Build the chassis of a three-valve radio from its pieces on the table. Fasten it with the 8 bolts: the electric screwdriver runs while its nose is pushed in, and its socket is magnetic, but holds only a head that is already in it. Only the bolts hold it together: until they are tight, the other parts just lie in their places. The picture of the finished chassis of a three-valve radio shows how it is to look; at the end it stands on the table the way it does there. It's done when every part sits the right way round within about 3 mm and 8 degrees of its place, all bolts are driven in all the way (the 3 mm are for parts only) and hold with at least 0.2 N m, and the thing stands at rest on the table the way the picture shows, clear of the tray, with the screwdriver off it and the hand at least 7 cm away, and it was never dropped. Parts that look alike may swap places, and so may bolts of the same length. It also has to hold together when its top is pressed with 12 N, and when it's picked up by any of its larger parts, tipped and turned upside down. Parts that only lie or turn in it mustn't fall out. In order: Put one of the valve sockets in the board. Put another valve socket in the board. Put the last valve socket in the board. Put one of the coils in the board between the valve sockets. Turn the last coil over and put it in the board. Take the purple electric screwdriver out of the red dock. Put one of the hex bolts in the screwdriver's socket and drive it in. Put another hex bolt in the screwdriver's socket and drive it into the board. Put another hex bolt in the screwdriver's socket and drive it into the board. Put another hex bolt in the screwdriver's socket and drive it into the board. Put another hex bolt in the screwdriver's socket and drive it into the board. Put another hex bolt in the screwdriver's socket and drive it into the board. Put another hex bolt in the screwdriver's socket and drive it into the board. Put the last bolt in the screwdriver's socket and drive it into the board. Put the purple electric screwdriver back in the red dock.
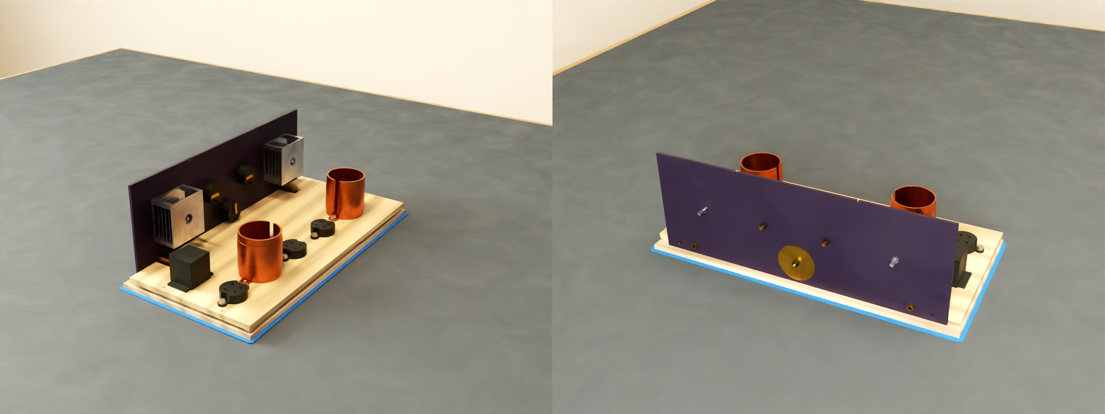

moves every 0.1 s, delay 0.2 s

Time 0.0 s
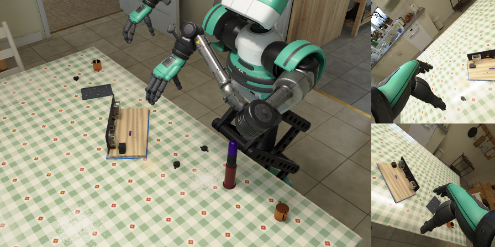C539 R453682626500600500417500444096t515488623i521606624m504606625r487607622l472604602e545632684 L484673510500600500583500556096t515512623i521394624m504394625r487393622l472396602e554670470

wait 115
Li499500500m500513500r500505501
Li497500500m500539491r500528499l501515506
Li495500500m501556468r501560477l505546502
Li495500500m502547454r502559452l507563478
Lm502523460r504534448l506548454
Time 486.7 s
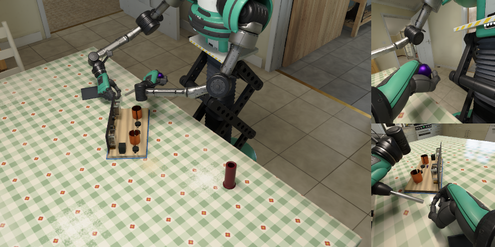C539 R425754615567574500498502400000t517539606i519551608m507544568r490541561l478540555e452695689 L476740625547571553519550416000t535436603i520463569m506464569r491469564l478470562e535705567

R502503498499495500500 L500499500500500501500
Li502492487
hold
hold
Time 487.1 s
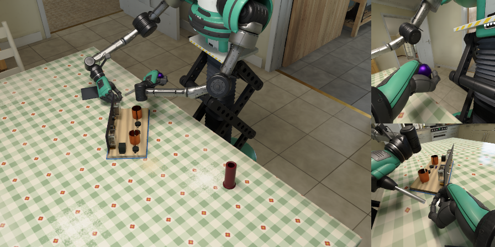C539 R426755614567574504507500400000t517539606i519551608m507544568r490541561l478540555e451694684 L476740625547571553519550416000t535436603i520463569m506464569r491469564l478470562e535705567

Lr498489492
hold
Lm499493489
hold
Li501492486r499490491
hold
Lm500493489
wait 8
Rt501503498i501496498 L500501500i500492486m501493489r499490491
Rt501504498m500500498r500501498l500501498 L497504499
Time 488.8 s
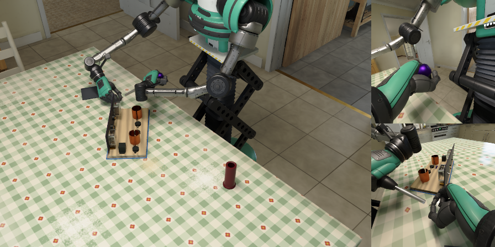C539 R426755614567574504507500400000t517539606i519551608m507544568r490541561l478540555e451695684 L476740625547570553519550416000t535436602i520463569m505464569r491469564l478470562e535705567

Ri501495498m500500497r500500497 L494506499
Rt500505498r500500497l500501498 L495504499
R499499500m500500497r499501497l500501498
Rl500501498 Lm500493489
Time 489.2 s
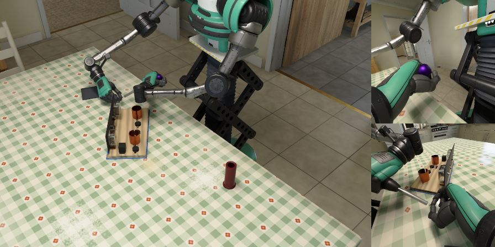C539 R426755614567574504507500400000t517539606i519551608m507544566r490541558l478541553e451695684 L474742624547570553519550416000t535436603i520463569m506464569r491469564l478470562e533704568

Rm500501498 Li501492486
Ri501496496r500501499
hold
Rm500500499
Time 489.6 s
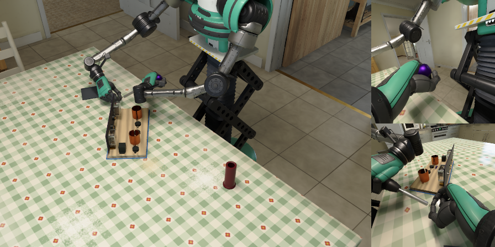C539 R426755614567574504507500400000t517539606i520551608m507545563r490543556l478542552e451694684 L474742624547570553519550416000t535436603i520463569m506464569r491469564l478470562e533704568

hold
Rl500500499
hold
L499499500
L497500499i501492487
L496500499
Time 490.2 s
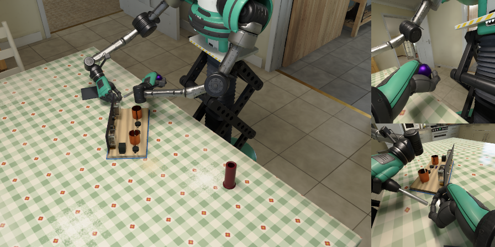C539 R426755614567574504507500400000t517539606i520551608m507545562r490543556l478542551e451694684 L474742624547570553519550416000t535436603i520463569m506464569r491469564l478470562e533704568

Ri500495497 L496500499
L497499500m499493489
R501499500t501504498 L497500501i502492486
hold
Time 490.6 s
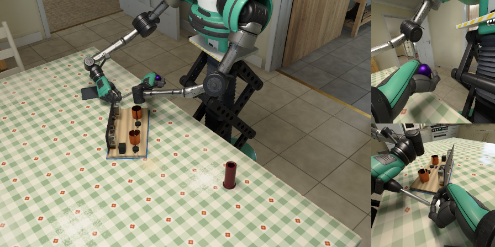C539 R425755614567574504507500400000t517539606i519551608m507545562r490543556l478542551e451694684 L473742624547570553519550416000t535436603i520463569m506464569r491469564l478470562e531703569

L498500500
L499500499500500500500
Lm500493489l499491486
hold
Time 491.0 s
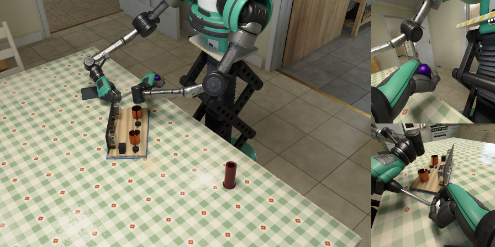C539 R425755614567574504507500400000t517539606i519551608m507545562r490543556l478542551e451694684 L472742624547571553519550416000t535436603i520463569m505464569r491469564l478470562e531703569

Li501492487
hold
Ll500491486
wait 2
Rt502506497i502493496m500500501l501500501
Rt502510494i502489493m500500502r500499501l501499501 Lr498490490
Rt503514491i503486490m500500501 Li501492486
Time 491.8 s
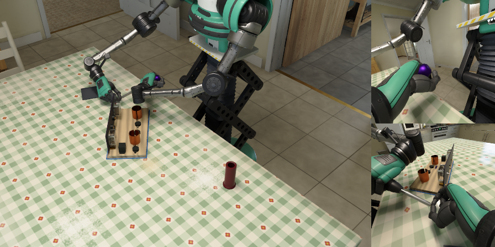C539 R425755614567574504507500400000t517539606i520551608m507545563r490543556l478542551e451694684 L472742624547571553519551416000t535436602i520463569m505464569r491469564l478470562e531703569

L498501500m500493490l500491485
Rt503515491m500500499r500501499 L497502500
Rl500501499 L497502500r499490491
Ri503486489 L497501500
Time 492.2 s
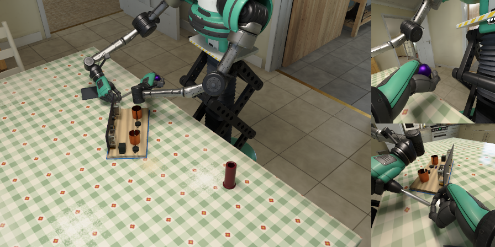C539 R425755614567574504507500400000t517539606i519551608m507545564r490542557l478541552e451694684 L472743624547571553519551416000t535436602i520463569m505464569r491469564l478470562e531703569

L497501500
R502500500 L497501500
R502499500 L497501499i500492486m501493489
Rt503515490 L498501499l501491486
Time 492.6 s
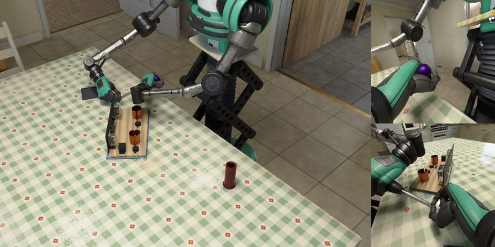C539 R425755614567574504507500400000t517539607i519551608m507545563r490543556l478542551e451694684 L471743625546571553519551416000t535436602i520463569m505464569r491469564l478470562e530703570

hold
Lm500493489
L500499499
L502497499
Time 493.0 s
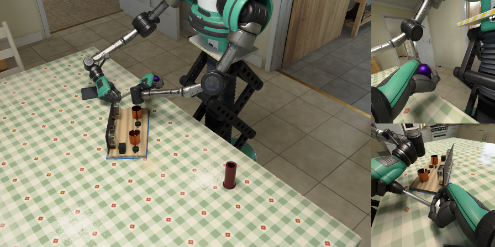C539 R425755614567574504506500400000t518539607i519551608m507545563r490543556l478542551e451694684 L471744625546571553519551416000t535436603i520463569m506464569r491469564l479470562e530703570

L503497499
L502497499i501492486
Lm500493489
Ll500491486
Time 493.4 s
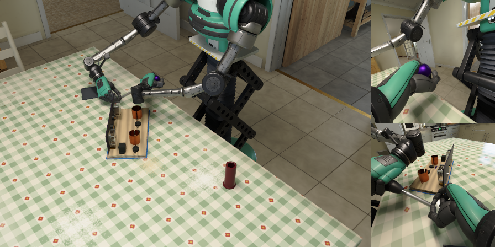C539 R425755614567574504507500400000t518539607i519551608m507545563r490543556l478542551e451694684 L472743624546571553519551416000t535436603i520463569m506464569r491469564l479470562e531703569

R501500500
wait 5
Lm499493489
hold
Rt501510494i501491494 L500499499
Rt500502499i500498499 L501498499i502492487m500493489
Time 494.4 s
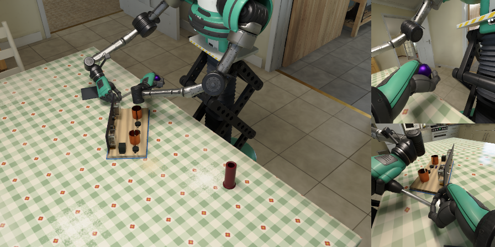C539 R425755614567574504507500400000t518539607i519551608m507545563r490543556l478542551e451694684 L472742624547571553519551416000t535436603i520463569m505464569r491469564l479470562e531703569

Rt500499500i500501500 L502497499
Rt500498500i499502500 L502497499r499490492
Rt500497500i499503500 L503496500
Rt500496500i499503500 L505496500
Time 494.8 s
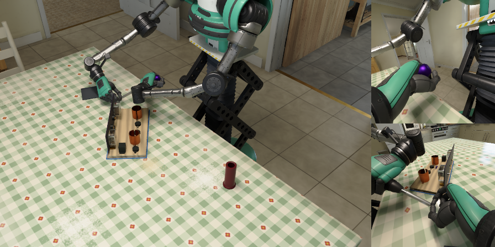C539 R426755614567574504507500400000t518539607i520552608m507545563r490543556l478542551e451694684 L473742624547570553519551416000t535436603i520463569m505464569r491469564l479470562e531703569

Rt500494501i499508500m500499503r500498502l500499502 L506495500
Rt500496500m500499506r500498504l500499503 L507495500i501492486e507501493
Rt500498500r500498507l501498506 L506495501
Rm500500506l501499503 L504497500r498490491
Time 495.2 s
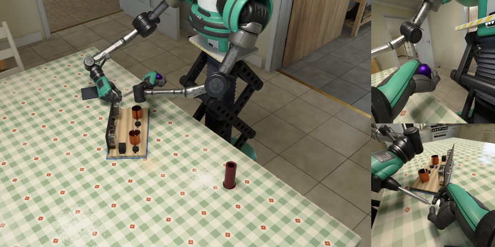C539 R426755614567574504507500400004t518533607i519559608m507544566r490542558l478541552e451694684 L475740624547570553519550416000t535436603i520463569m505464569r491468564l479470562e534704567

Rm500500506l501498504 Ll500491486
Rr500500502l501499503
Rr500500502
Rr500500502l500500502 Lr499490491
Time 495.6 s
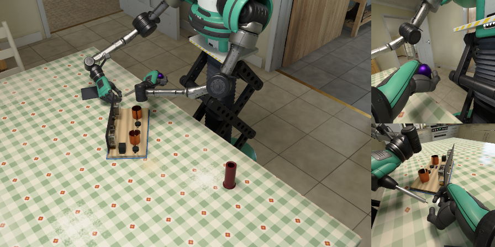C539 R426755614567574504507500400005t518533607i519561608m507544573r490541564l479539557e451694684 L476740624547570553519550416000t535436602i520463569m505464569r491469564l478470562e535704566

hold
hold
Lm501493489
hold
hold
Li501492487
Lm500493489
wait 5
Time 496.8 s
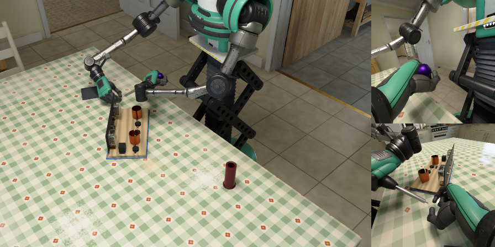C539 R426755614567574504507500400005t518533607i519561608m507544574r490541565l479539559e451694684 L476740624547570553519551416000t535436602i520463569m506464569r491469564l478470562e535704567

hold
Li500492486
hold
Lm499493488
hold
hold
Li501492486
hold
Lm500493489
Ll500491487
Lr499490491
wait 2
Li501492486m501493489
Ll500491486
hold
Li502492486
hold
Lm500493489
hold
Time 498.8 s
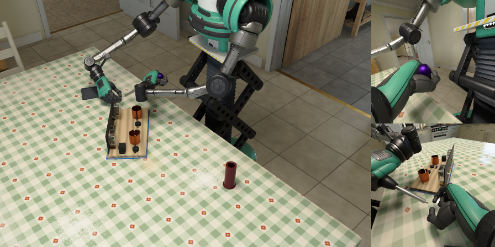C539 R426755614567574504507500400005t518533607i519561608m507544574r490541565l479539559e451694684 L476740624547570553519551416000t535436603i520463569m506464569r491469564l478470562e535704567

hold
hold
Li501492487
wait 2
L501497499
L504490496501499499500
R501497500 L504483489502496497500m499493489
R501487498501501501500 L497478475505491492500e509495479
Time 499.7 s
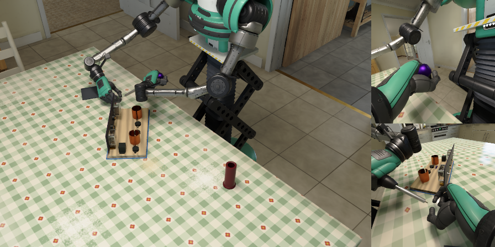C539 R426755614567574504507500400005t518533607i519561608m507544574r490541565l479539559e451694684 L476738624548570554520551416000t535436602i520463569m506464569r491469564l478470562e536704566

R502475495502503502500 L489475462508487488500
R505463489503508504500 L484474455509485486500
R508455483504513506500 L484474455510484485500m500493489
R511451479505515508500 L485475456510484485500
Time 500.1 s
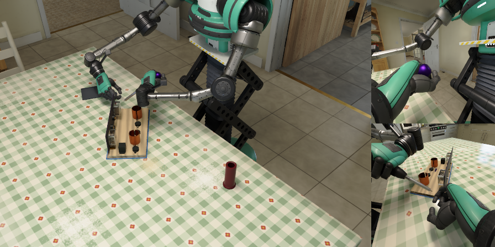C539 R426746611564576503501503400005t518533607i519561608m507544574r490541565l479539559e452695691 L473728610547556568542554427000t535436602i520463569m505464569r491469564l478470562e540702558

R513455475506517509500 L486475456510485485500
R516468468508522511500 L486475456509485485500e506493485
R519482462509526513500 L484474456509484486500
R520492459509528514500 L484474456509484486500i500492486
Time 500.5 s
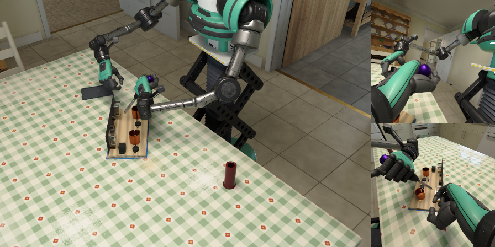C539 R431729600552585495475510404005t518533607i519561608m507544574r490541565l479539559e452693699 L467717592540534585568551447000t535436602i520463569m505464569r491469564l478470562e542700553

R520496459509528514500 L485474456510485485500
R519498459509529515500 L485474456510485485500
R519502459510529515500 L486474457509484485500
R519509458510528515500 L486474457509484485500m501493489
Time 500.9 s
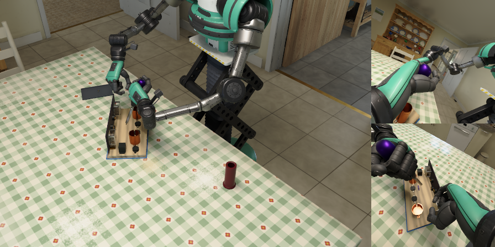C539 R439727583531595490437513423005t518533607i519561608m507544574r490541565l479539559e453696690 L460705574525514596587540472000t535436602i520463569m505464569r491469564l478470562e545698548

R518518460510527514500 L486475457509484485500i501492486
R516531465508523513500 L486477458509485486500
R513537471507519511500 L488486463508486488500
R510534480506514508500 L492507477505491492500
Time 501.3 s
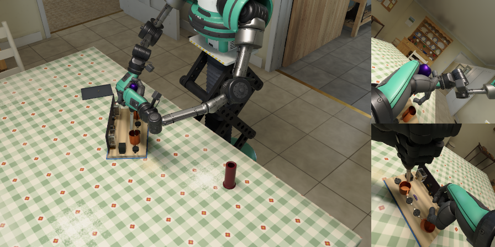C539 R445734567509599494412505454005t518533607i519561608m507544574r490541565l479539559e461700666 L453694556503497600598521497000t535436602i520463569m506464569r491469564l478470562e549695544

R507524487504509505500 L496525491502496496500m500493489
R503513495502505503500 L498530499
L499526500500499500500
L500519501
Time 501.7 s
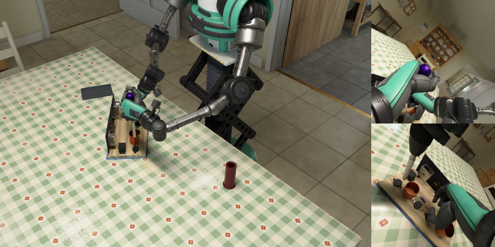C539 R448745561500600499405500467005t518533607i519561608m507544574r490541565l479539559e468701656 L451701549494491599599513507000t535436603i520463569m506464569r491469564l478470562e548696545

R501500501 L501513501499500500500i502492486
hold
L500501501
L500499501498500500500l500491485
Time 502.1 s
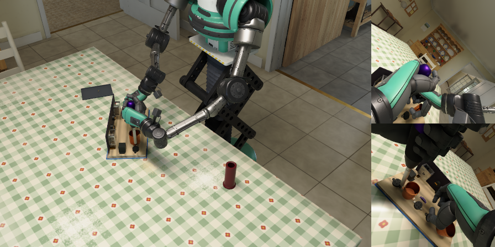C539 R448745561499600499405499468005t518533607i519561608m507544574r490541565l479539559e468701656 L451707549494491599599513507000t535436603i520463569m506464569r491469564l478470562e545696546

hold
hold
hold
hold
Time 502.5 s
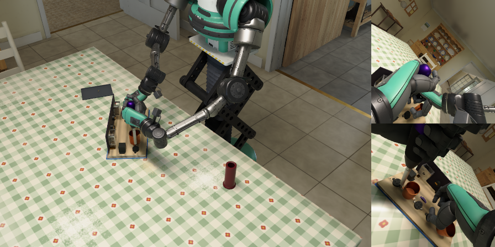C539 R448745561499600500405499468005t518533607i519561608m507544574r490541565l479539559e468701656 L451707549494492599599513507000t535436602i520463569m506464569r491469564l478470562e546696546

Li501492487
hold
hold
Ll501491486
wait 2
Lm499493489
hold
Ll500491486
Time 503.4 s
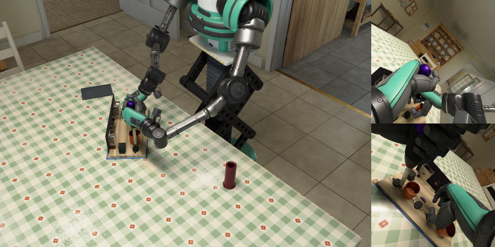C539 R448745561499600500405499468005t518533607i519561608m507544574r490541565l479539559e468701656 L451707549494492599599513507000t535436602i520463569m505464569r491469564l479470562e546696546

hold
Lm500493489
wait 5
L500501501
L500503501i500492486
L500503501
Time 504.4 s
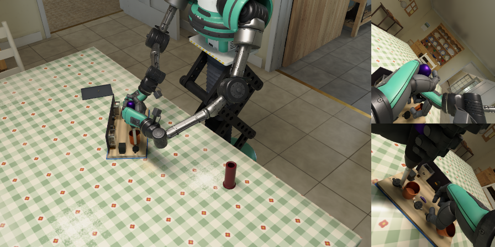C539 R448745561499600500405499468005t518533607i519561608m507544574r490541565l479539559e468701656 L451707549494492599599513507000t535436602i520463569m505464569r491469564l479470562e546696546

L500502501m501493489
L500502501
hold
L501501500
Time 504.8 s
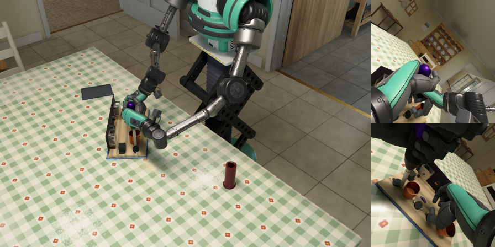C539 R448745561499600500405499468005t518533607i519561608m507544574r490541565l479539559e468701656 L450709549494492599599513507000t535436602i519463569m506464569r491469564l479470562e545696546

L501502500i501492487
L500499500
hold
L500499500
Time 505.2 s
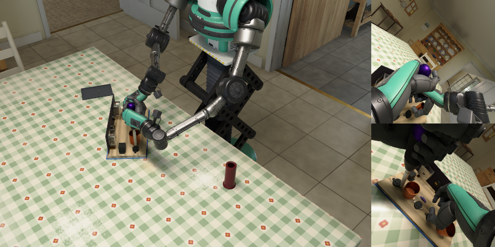C539 R448745561499600499405499468005t518533607i519561608m507544574r490541565l479539559e468701656 L451709550494492599599514507000t535436602i520463569m506464569r491469564l479470562e545696546

Lm500493489
Lr498490491l500491487
hold
Li502492486
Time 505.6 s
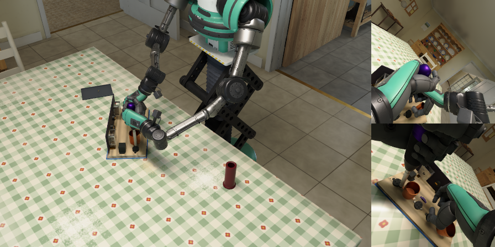C539 R448745561499600500405499468005t518533607i519561608m507544574r490541565l479539559e468701656 L451709550494492599599513507000t535436602i520463569m506464569r491469564l478470562e545696546

hold
hold
hold
Lm499493490
Lr499490491
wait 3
Li501492487m500493489
hold
L500500500
L500501500500500500500
L500500500
L499499499
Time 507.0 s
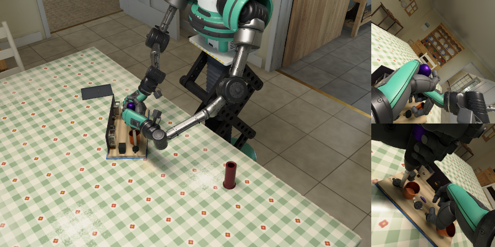C539 R448745561499600500405499468005t518533607i519561608m507544574r490541565l479539559e468701656 L451710549494492599599513507000t535436602i520463569m505464569r491469564l478470562e545696547

L499499498m501493489
hold
L500500500
L500501500
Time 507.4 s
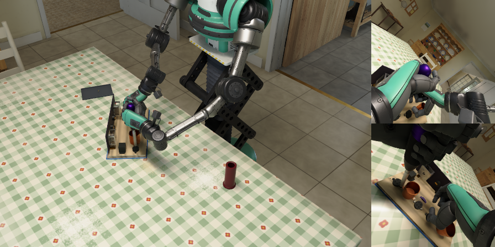C539 R448745561499600500405499468005t518533607i519561608m507544574r490541565l479539559e468701656 L450710549494491599599513507000t535436602i520463569m506464569r491469564l478470562e544696547

hold
hold
Lm500493489
hold
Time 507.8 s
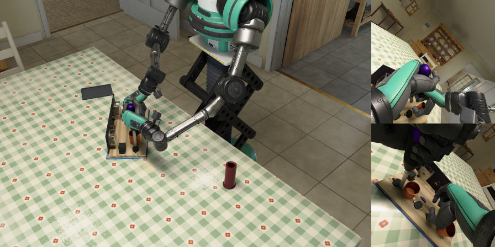C539 R448745561499600500405499468005t518533607i519561608m507544574r490541565l479539559e468701656 L450710549494491599599513507000t535436602i520463569m506464569r491469564l478470562e544696547

hold
hold
hold
hold
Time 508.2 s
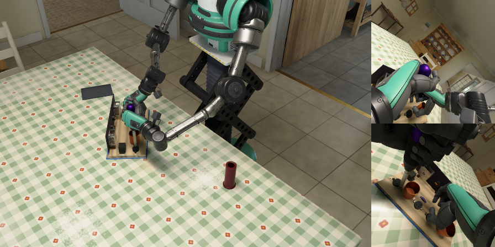C539 R448745561499600500405499468005t518533607i519561608m507544574r490541565l479539559e468701656 L450710549494491599599513507000t535436602i520463569m506464569r491469564l478470562e544696547

hold
Li500492486
hold
Lm499493489
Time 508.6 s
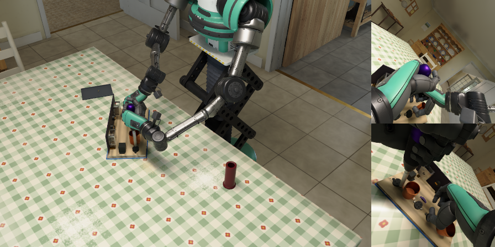C539 R448745561499600500405499468005t518533607i519561608m507544574r490541565l479539559e468701656 L450710549494491599599513507000t535436602i520463569m506464569r491469564l478470562e544696547

hold
hold
Li501492486m500493489
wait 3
Ll500490487
hold
